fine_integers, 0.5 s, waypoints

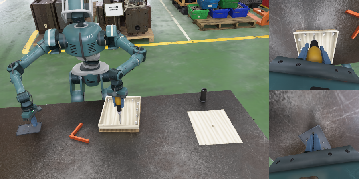R 517 -312 45, 2 7 -100, 99 -17 1, 2. L 576 233 189, 0 0 -100, -38 -92 0, 36. Base. Camera 1708 281 1035, -84 4 -55, 7 100 -4
51681,-31195,4498,-23676,-20013,-914,176,57573,23345,18929,-30795,6166,9,3640,0,0,0

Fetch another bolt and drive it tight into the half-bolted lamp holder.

49471,-22097,5094,-21519,-17436,-6265,47,55748,18751,24141,-30790,6191,-9,16,-1,7,0
